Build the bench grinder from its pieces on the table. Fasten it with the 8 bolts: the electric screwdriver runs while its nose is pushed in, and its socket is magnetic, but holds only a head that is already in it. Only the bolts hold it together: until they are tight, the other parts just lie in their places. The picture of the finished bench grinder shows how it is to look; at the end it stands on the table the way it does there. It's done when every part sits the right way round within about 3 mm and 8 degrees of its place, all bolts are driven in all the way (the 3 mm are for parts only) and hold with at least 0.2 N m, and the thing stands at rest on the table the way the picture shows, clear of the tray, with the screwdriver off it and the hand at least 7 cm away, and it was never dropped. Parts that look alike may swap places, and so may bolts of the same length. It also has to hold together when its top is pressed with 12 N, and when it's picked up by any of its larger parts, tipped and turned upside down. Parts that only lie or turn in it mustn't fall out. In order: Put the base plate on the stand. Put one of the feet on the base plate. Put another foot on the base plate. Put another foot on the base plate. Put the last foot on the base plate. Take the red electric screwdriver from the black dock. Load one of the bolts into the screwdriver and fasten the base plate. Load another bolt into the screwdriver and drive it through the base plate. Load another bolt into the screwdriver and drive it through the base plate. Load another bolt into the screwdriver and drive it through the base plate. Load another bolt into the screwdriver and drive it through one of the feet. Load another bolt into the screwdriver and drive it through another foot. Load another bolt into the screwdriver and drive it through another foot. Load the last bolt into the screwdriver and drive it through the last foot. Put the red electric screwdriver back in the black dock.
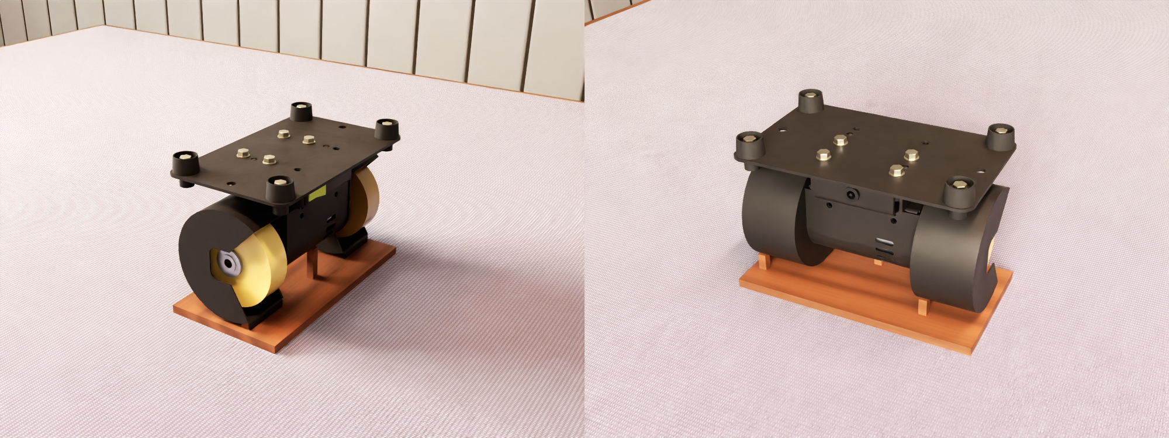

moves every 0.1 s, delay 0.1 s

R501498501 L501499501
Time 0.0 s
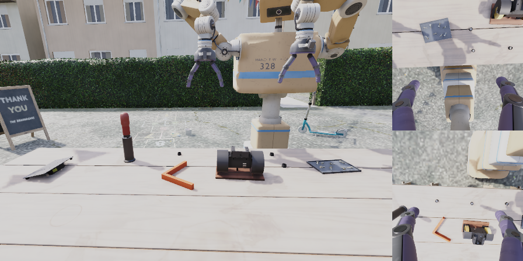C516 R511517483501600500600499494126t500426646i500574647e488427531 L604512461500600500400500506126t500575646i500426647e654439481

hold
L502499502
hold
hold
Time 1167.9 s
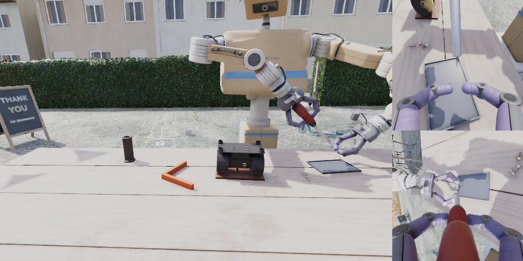C516 R604549433569572496428570502023t500480630i500519630e506484459 L632578431430570518516491598012t500514630i500486630e697500465

hold
hold
hold
hold
hold
hold
hold
Rt500514492
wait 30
R497497501
R494494500500500502500
R488489498500500505500
R481483497501500509500
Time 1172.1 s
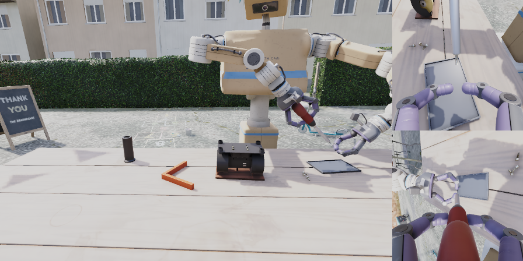C516 R603548433568573496427568502023t500480630i500519630e506481459 L632579431430570518516491598012t500514630i500486630e697500465

R474478496501501513500
R468475496501501516500
R463472495502501518500
R462471494502501519500
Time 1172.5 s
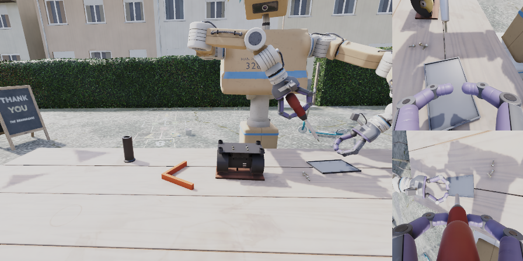C516 R590539431552585497415552504023t500480630i500519630e506466460 L632578431430570518516491598012t500514630i500486630e697500465

R462472494501500518500
R461473493501500518500
R461476492502501519500
R462481493502501519500
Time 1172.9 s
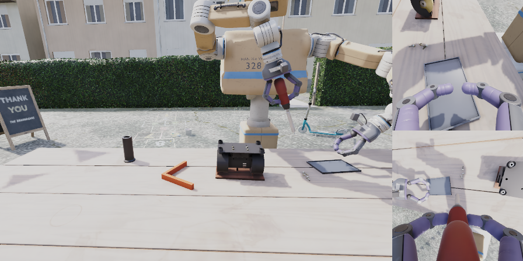C516 R573528428527596499404527506023t500480630i500519630e512451463 L632578431430570518516491598012t500514630i500486630e697500465

R465488496501500517500e527477510
R469498497501501516500
R476506497501501512500
R484512498501500508500
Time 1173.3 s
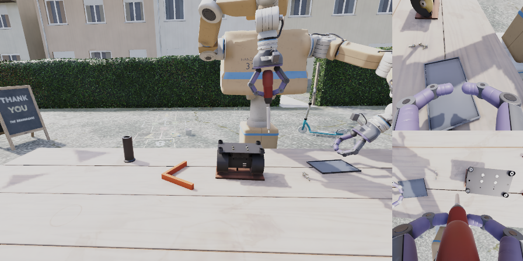C516 R558526425504600502400504508023t500480630i500519630e520445466 L632578431430570518516491598012t500514630i500486630e697500465

R490514500500500505500
R495510501
R498505502
hold
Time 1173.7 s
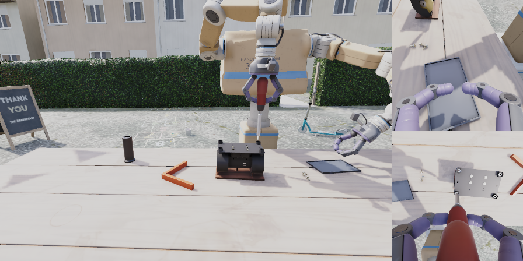C516 R555531424498600502400498508023t500480630i500519630e522447465 L632578431430570518516491598012t500514630i500486630e697500465

hold
hold
hold
hold
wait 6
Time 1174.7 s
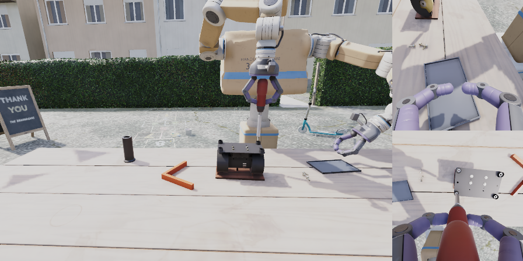C516 R555532425498600502400498508023t500480630i500519630e522447465 L632578431430570518516491598012t500514630i500486630e697500465

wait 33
Ri500478488
hold
hold
hold
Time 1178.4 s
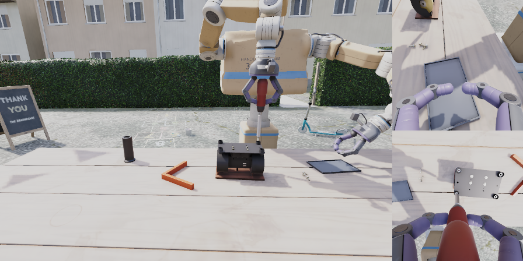C516 R555532425498600502400498508023t500480630i500519630e522447465 L632578431430570518516491598012t500514630i500486630e697500465

Ri500478487
hold
hold
hold
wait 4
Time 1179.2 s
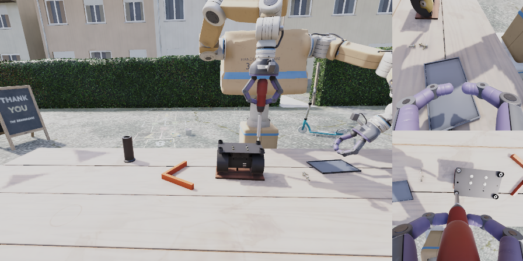C516 R555532425498600502400498508023t500480630i500519630e522447465 L632578431430570518516491598012t500514630i500486630e697500465

hold
hold
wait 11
R499501503
R499503504
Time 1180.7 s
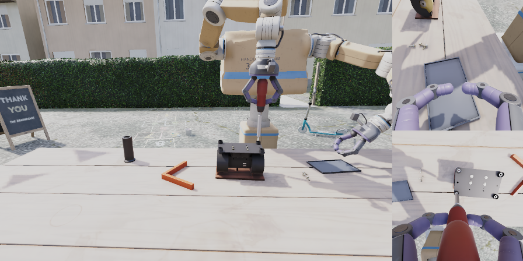C516 R555532425498600502400498508023t500480630i500519630e522448465 L632578431430570518516491598012t500514630i500486630e697500465

R499503504
hold
R500500503
R500500503
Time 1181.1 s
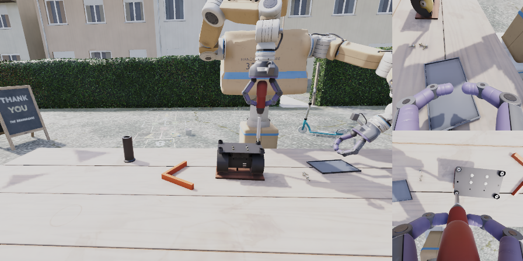C516 R555533425498600502400498508023t500480630i500519630e521448464 L632578431430570518516491598012t500514630i500486630e697500465

R499501502
hold
hold
R499500501
hold
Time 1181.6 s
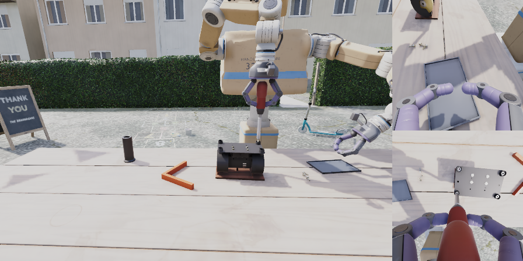C516 R555534425498600502400498508023t500480630i500519630e521449464 L632578431430570518516491598012t500514630i500486630e697500465

hold
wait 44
R499499502
R499497503
R499496502
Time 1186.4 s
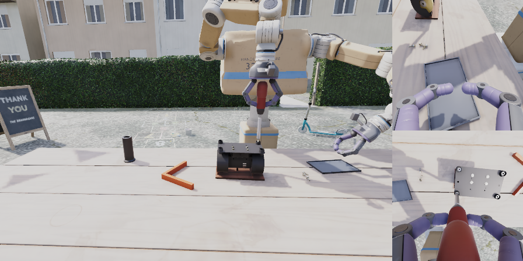C516 R555534426498600502400498508023t500480630i500519630e521448464 L632579431430570518516491598012t500514630i500486630e697500465

R499496501
R499498501
hold
R499500501
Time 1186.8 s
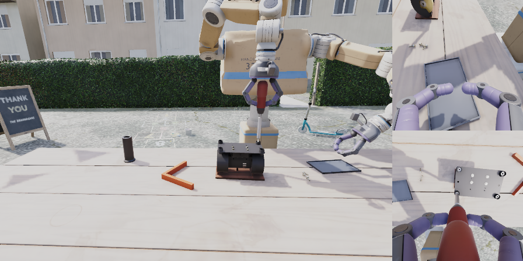C516 R555533425498600502400498508023t500480630i500519630e521448464 L632578431430570518516491598012t500514630i500486630e697500465

R499500501
R498500502
R498500502
R499500502
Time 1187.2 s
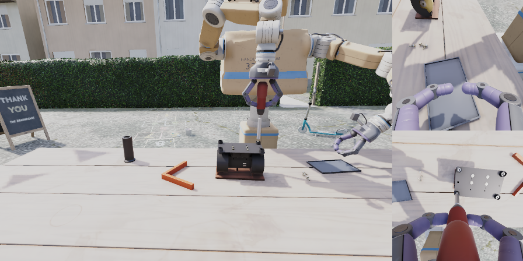C516 R555534425498600502400498508023t500480630i500519630e521449464 L632578431430570518516491598012t500514630i500486630e697500465

hold
hold
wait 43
R498500502
hold
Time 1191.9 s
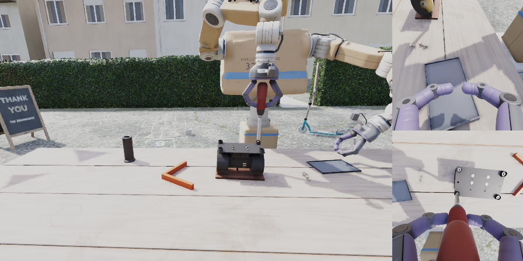C516 R555535425498600502400498508023t500480630i500519630e521449464 L632578431430570518516491598012t500514630i500486630e697500465

R499500501
R499500501
R499500502
R499500502
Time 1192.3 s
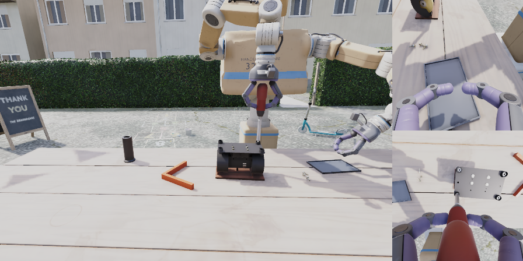C516 R555536425498600502400498508023t500480630i500519630e521450464 L632578431430570518516491598012t500514630i500486630e697500465

R499500502
R499500502
hold
hold
hold
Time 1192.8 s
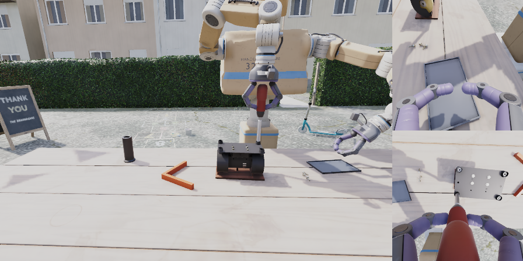C516 R555536425498600502400498508023t500480630i500519630e521450464 L632578431430570518516491598012t500514630i500486630e697500465

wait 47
R499500502
R499501502
R499502502
R498503501
hold
R499502502
R499503502
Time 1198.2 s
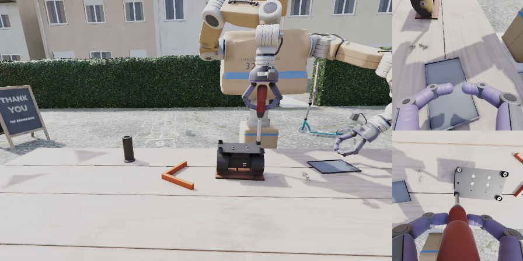C516 R555537425498600502400498508023t500480630i500519630e521450463 L632578431430570518516491598012t500514630i500486630e697500465

R499505503
R499505503
R499505503
hold
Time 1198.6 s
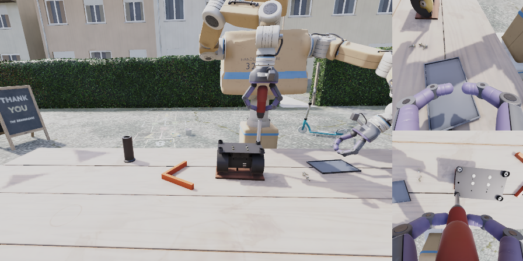C516 R555537425498600502400498508023t500479629i500519629e521451463 L632578431430570518516491598012t500514630i500486630e697500465

R498506502t500514493i500479489
R498507502
R498508502
R498508502
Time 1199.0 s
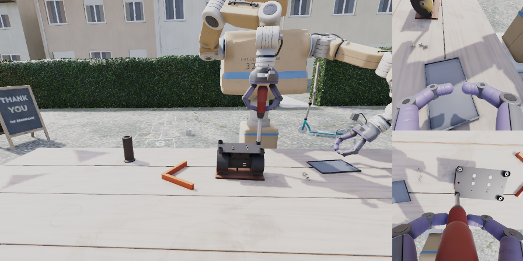C516 R556538425498600502400498508024t500479629i500519628e521451463 L632578431430570518516491598012t500514630i500486630e697500465

R497508502
R497508502
hold
hold
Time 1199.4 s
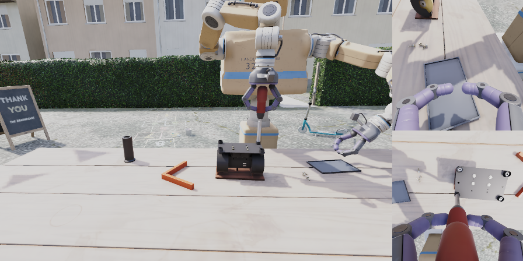C516 R555538425498600502400498508024t500479628i500519628e521451463 L632578431430570518516491598012t500514630i500486630e697500465

R498508502
hold
hold
R498508502
